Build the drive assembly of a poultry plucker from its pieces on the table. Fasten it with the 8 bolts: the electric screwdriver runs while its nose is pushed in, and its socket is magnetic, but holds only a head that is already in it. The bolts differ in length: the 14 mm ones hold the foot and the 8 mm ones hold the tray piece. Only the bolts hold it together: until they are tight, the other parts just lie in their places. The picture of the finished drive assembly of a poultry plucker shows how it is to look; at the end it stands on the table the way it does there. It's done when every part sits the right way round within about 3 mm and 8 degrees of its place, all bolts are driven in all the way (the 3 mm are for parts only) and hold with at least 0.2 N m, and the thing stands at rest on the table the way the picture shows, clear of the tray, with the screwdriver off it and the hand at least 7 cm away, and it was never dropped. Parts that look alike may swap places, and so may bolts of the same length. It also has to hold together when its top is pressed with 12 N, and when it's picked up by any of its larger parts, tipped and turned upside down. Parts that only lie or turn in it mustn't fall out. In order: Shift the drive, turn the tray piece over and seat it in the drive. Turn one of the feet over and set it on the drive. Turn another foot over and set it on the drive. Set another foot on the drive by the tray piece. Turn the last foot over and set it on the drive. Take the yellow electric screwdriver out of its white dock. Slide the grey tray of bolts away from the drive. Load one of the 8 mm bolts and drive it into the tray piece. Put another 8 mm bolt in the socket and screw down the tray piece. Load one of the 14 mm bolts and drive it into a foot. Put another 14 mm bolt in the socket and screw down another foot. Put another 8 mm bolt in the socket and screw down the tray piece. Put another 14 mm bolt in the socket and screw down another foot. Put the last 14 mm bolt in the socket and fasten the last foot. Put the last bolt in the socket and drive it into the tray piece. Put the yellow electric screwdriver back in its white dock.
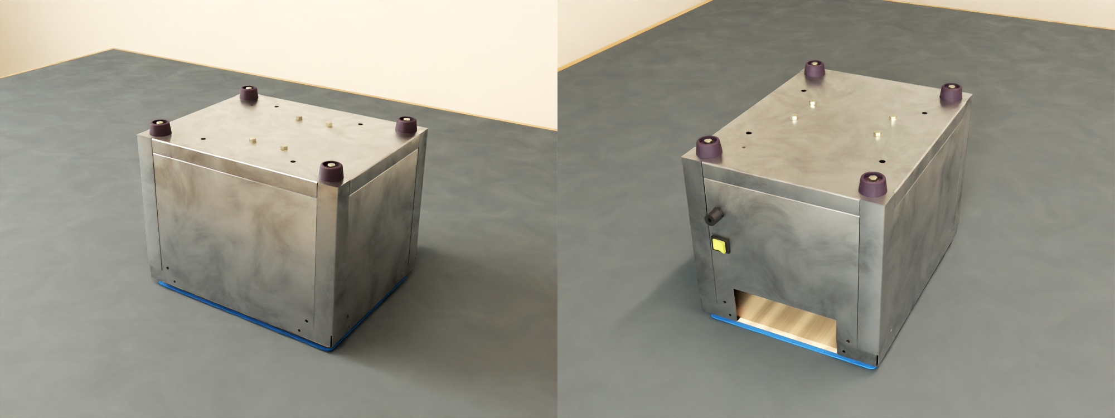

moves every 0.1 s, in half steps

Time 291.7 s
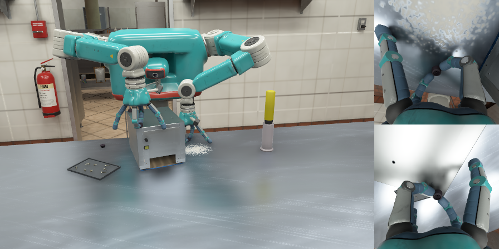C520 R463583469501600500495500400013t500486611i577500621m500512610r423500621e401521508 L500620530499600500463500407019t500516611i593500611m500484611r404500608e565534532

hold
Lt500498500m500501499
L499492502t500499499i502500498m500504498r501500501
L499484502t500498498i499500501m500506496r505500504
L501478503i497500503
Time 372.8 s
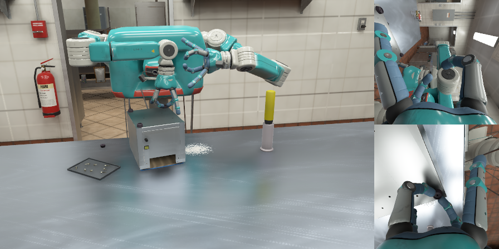C520 R479582520492600499574507567012t500488610i584500618m500513611r422500621e412528509 L498538502401500486510429430027t500521611i596500609m500480611r405500610e594559564

hold
hold
hold
hold
hold
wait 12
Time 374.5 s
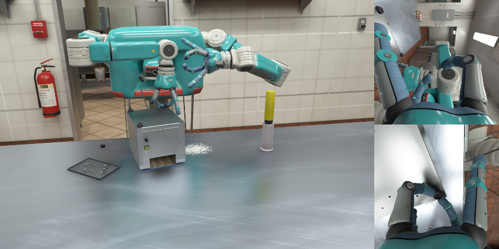C520 R479582520492600499574507567012t500488610i584500618m500513611r422500621e412528509 L498538502401500486510429430027t500521611i596500609m500480611r405500610e594559564

hold
hold
hold
hold
hold
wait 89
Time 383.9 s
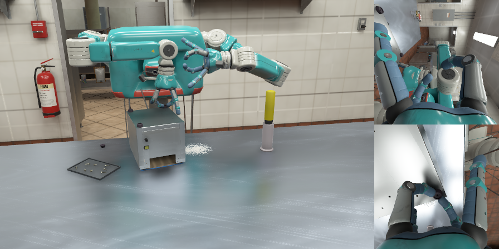C520 R479582520492600499574507567012t500488610i584500618m500513611r422500621e412528509 L498538502401500486510429430027t500521611i596500609m500480611r405500610e594559564

hold
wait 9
Rt500501499i501500499m500497498 L504498500
Rt500499500i501500500m500501500 L512498500
R499496502t500498500m500502500 L522496499
R499494502t500497500i501500499m500503500 L532496498
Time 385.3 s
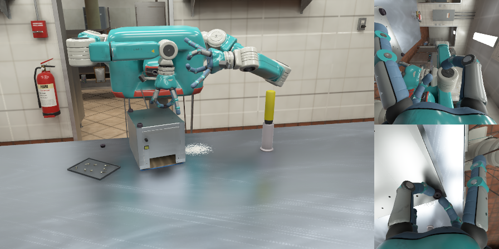C520 R479582520492600499574507567015t500486611i583500619m500514611r422500621e412528509 L501538501401500486510429430027t500521611i596500609m500480611r405500610e594560565

R499488502t500496500m500504500 L531498495
R501478503t500499500i501500499m500502500r498500499 L524498496
R490472501500502500500t500496500i507500495m500505500r490500494 L513496498
R474470500498508499500i510500493r489500493 L506496501
R447476498499518497500t500496501i510500493r489500493
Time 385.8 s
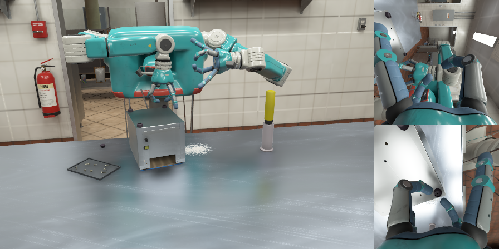C520 R477577520492600499575507565025t500481611i589500615m500519611r416500617e409525508 L506538500401500486510429430027t500521611i596500609m500480611r405500610e595560567

R422488497499526497500i507500494r491500494
R405498494499532497500r493500495
R395502492499536497500i503500497r494500495
R392506493499538497500
R395514492499538497500i503500497
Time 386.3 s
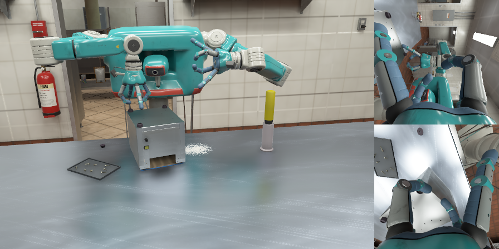C520 R449578518496600499593504536029t500479612i593500611m500521611r405500609e382526509 L506538500401500486510429430027t500521611i596500609m500480611r405500610e595560567

R405528494499538497500i503500497
R418546497499536497500
R427566497501536498500
R435580495501538498500
R439586496499538497500 L499496502
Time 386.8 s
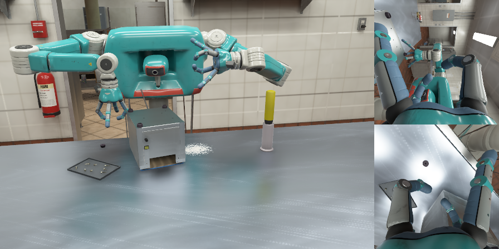C520 R428595517499600501600501502029t500479612i593500612m500521611r404500609e358534517 L506538500401500486510429430027t500521611i596500609m500480611r405500610e595560567

R443588498499536497500e447536538
R450584502499532497500
R460576501499524497500
R472564499500516500500
R487548499500508500500
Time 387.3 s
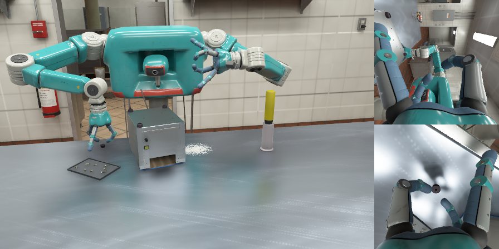C520 R417616516500600501598500479029t500479612i593500612m500521611r404500609e348544526 L506538500401500486510429430027t500521611i596500609m500480611r405500610e595560567

R496530500
R499516502
R501504503
hold
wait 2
R500498500
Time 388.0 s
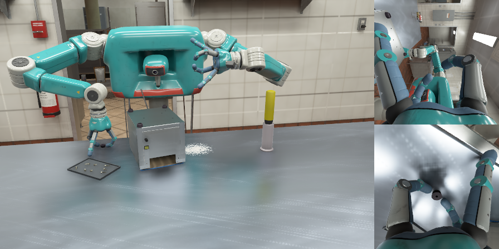C520 R417620517501600501598500478029t500479612i593500612m500521611r404500609e348547527 L506538500401500486510429430027t500521611i596500609m500480611r405500610e595560567

hold
hold
hold
hold
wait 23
R498498503t500504500m500496500
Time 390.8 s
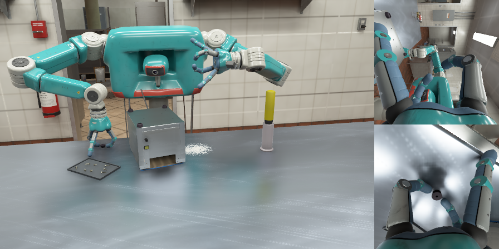C520 R417620516501600501598500478028t500479612i593500612m500521611r404500609e348547527 L506538500401500486510429430027t500521611i596500609m500480611r405500610e595560567

Rt500505500m500495500
Rt500505500m500495500
Rt500505500m500494500
Rt500504500
Rt500501499i503500497m500496498r501500501
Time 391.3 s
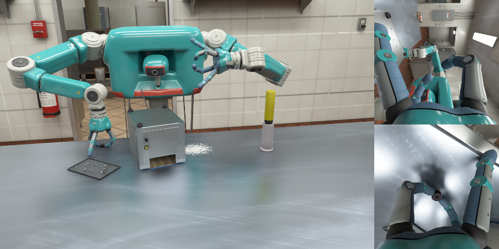C520 R417620517501600501598500478016t500486612i593500612m500515612r404500609e348547527 L506538500401500486510429430027t500521611i596500609m500480611r405500610e595560567

Rt500503497i501500500m500494495r503500503
Ri498500502r505500504
Rt500504497i496500503m500493496r505500504
Rt500504498i495500504m500494498r505500504
Ri495500503r505500504
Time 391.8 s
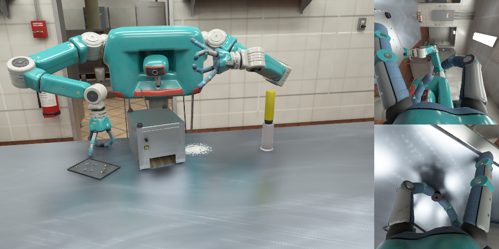C520 R417620517501600501598500478014t500486611i589500615m500514611r409500613e348547527 L506538500401500486510429430027t500521611i596500609m500480611r405500610e595560567

Ri496500503r505500504
Ri497500502r506500504
R499490502i496500503
R499482502i498500501
R502474501r506500504
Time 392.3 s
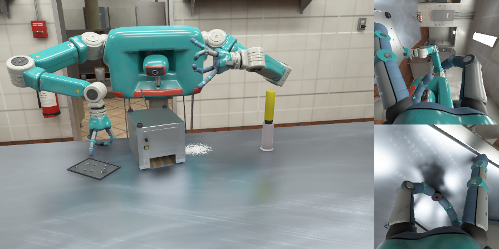C520 R416618517501600501598499478014t500486611i584500618m500514611r415500617e347546527 L506538500401500486510429430027t500521611i596500609m500480611r405500610e595560567

R503470499r506500503
R500478500r506500503
R499488502
Ri504500497r503500502
hold
Rr502500501
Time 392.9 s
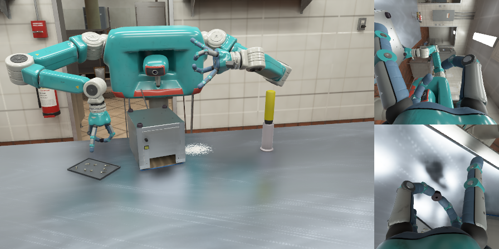C520 R417615517501600501598500478014t500486611i581500620m500514611r422500621e347544527 L506538500401500486510429430027t500521611i596500609m500480611r405500610e595560567

hold
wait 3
Rm500494496
hold
hold
hold
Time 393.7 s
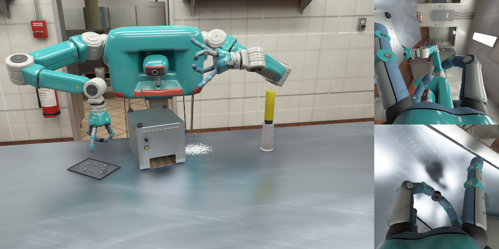C520 R417615517501600501598500478014t500486611i581500620m500513611r423500621e347544527 L506538500401500486510429430027t500521611i596500609m500480611r405500610e595560567

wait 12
Rm500495497
hold
hold
hold
hold
hold
hold
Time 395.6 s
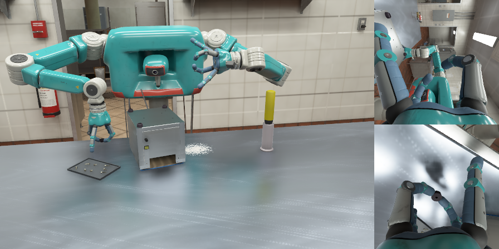C520 R417615517501600501598500478014t500486611i581500620m500513611r423500621e347544527 L506538500401500486510429430027t500521611i596500609m500480611r405500610e595560567

hold
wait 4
R503494499501502498500 L496496502496500500500
R509480496501504491500 L487496499482500498500
R517464492503508483500 L473494495465500495500
R529444487506512471500 L457494490440500491500
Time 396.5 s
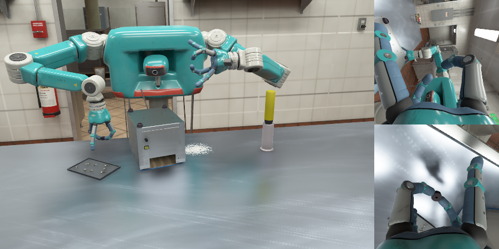C520 R419611516507600502597494475014t500486611i581500620m500513611r423500621e346543528 L503538500401499486509420440027t500521611i596500609m500480611r405500610e593561565

R541428483511518460500 L442494488418500488500
R548418480512520453500 L434494485408500486500
R550412476515520453500 L431492486406500485500
R551410477517520454500 L434494485408500486500
R552410480517520454500 L442498488417500487500
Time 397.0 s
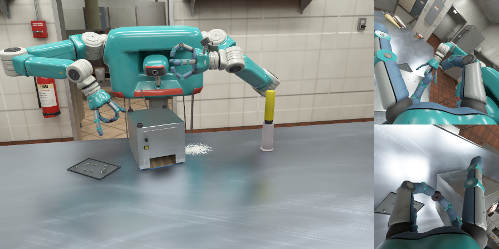C520 R432590510547588508581461456014t500486611i581500620m500513611r423500621e340537532 L486537496401499487498402518027t500521611i596500609m500480611r405500610e579569554

R546412482518518452500 L458500493438500490500
R546412482520516451500t500504497e494504506 L474500496461500495500
R554412477522516453500 L489498498480498497500
R561414474524514454500 L497496501
R562418475525512455500 L501496503500500500500
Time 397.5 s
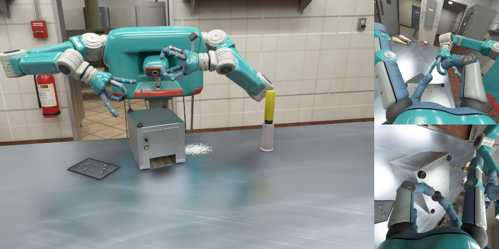C520 R448566503581557512550442436014t500486611i581500620m500514611r423500621e341540531 L479538494401500486493414550027t500521611i596500609m500480611r405500610e573571551

R561422477525510455500
R561424477525508455500
R560424475527508456500
R558426474527506456500m500494497
R551434477524504461500 L499496502
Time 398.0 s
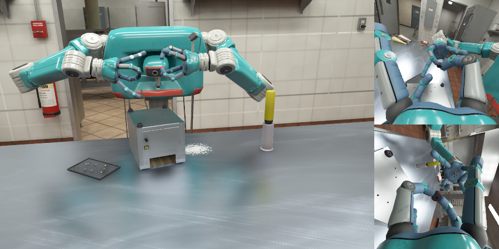C520 R464545496598516515521446419014t500486610i581500620m500514611r423500621e352554525 L480538494401500486494413549027t500521611i596500609m500480611r405500610e573571551

R538450484518502471500
R524468491511502481500e527516493
R510484499
hold
Rt500503498
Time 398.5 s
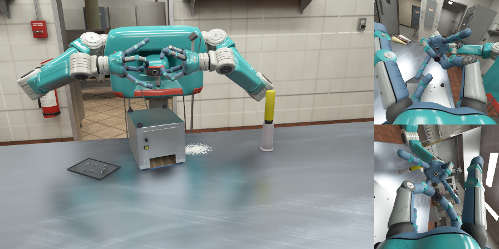C520 R470537493599499514512451414014t500486610i581500620m500514611r423500621e359558523 L479538494401500486494413549027t500521611i596500609m500480611r405500610e573571552

hold
hold
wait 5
R500496500
hold
hold
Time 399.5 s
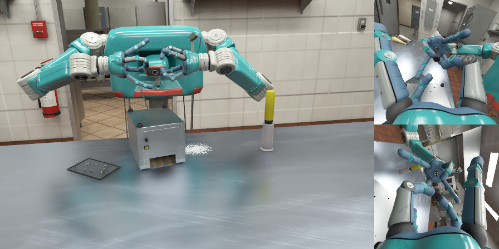C520 R470538493599499514512451414014t500486611i581500620m500514611r423500621e359558523 L479538494401500486494413549027t500521611i596500609m500480611r405500610e573571551

hold
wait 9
Rm500494496
hold
hold
Rm500494497
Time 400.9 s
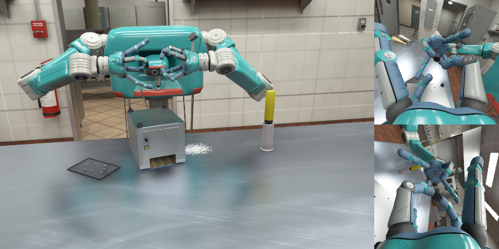C520 R470538493599499514512451414014t500486611i581500620m500513611r423500621e359558523 L479538494401500486494413549027t500521611i596500609m500480611r405500610e573571552

hold
hold
hold
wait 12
Rt500503499 L497496501
L486496501
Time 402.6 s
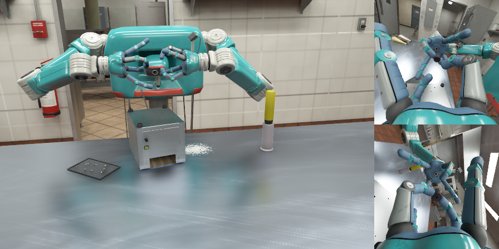C520 R470538493599499514512451414014t500486611i581500620m500513611r423500621e359558523 L479538494401500486494413549027t500521611i596500609m500480611r405500610e573571551

L473496498
Rt500504498 L463494496
L461494495
L464494497
L471496498
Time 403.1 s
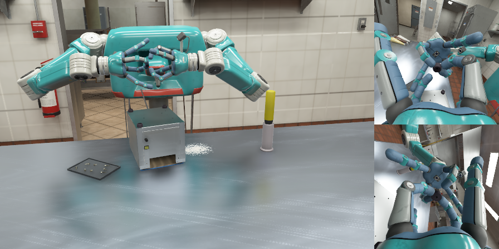C520 R470538493599499514512451414014t500486611i581500620m500513611r423500621e359558523 L470537493401500486494413549027t500521611i596500609m500480611r405500610e568570547

L478498501
L485496502
hold
Rt500504497
Lt500499500m500501500r498500498
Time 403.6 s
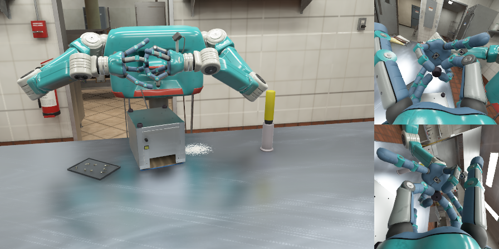C520 R470538493599499514512451414014t500486611i581500620m500513611r423500621e359558523 L467537493401500486494413549027t500521611i596500609m500480611r405500610e566569546

Lt500495500m500505500
hold
Rt500504498 Lt500496500m500505500r498500498
Lt500496500m500505500
Lt500496500
